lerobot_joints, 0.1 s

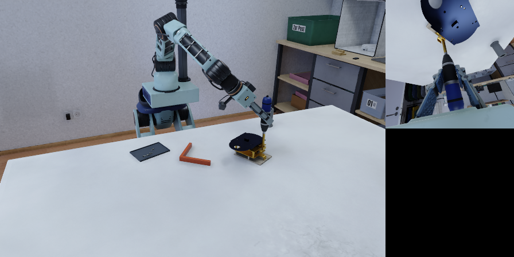R joints 16 50 31 72 26 58 -95, 656 219 187, 6 71 -70, -100 8 0, 34. Torso joints 278. Base. Camera 1581 -430 663, -85 32 -43, 35 93 -1
{"j1.pos": 15.5, "j2.pos": 49.8, "j3.pos": 30.9, "j4.pos": 71.7, "j5.pos": 25.9, "j6.pos": 57.6, "j7.pos": -94.5, "grip.pos": 25, "t1.pos": 277.9, "forward.pos": 0.0, "left.pos": 0.0, "turn_left.pos": 0.0}

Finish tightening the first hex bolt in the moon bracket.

{"j1.pos": 15.4, "j2.pos": 50.1, "j3.pos": 30.8, "j4.pos": 71.8, "j5.pos": 25.8, "j6.pos": 57.4, "j7.pos": -94.7, "grip.pos": 15, "t1.pos": 277.8, "forward.pos": 0.0, "left.pos": 0.1, "turn_left.pos": 0.0}
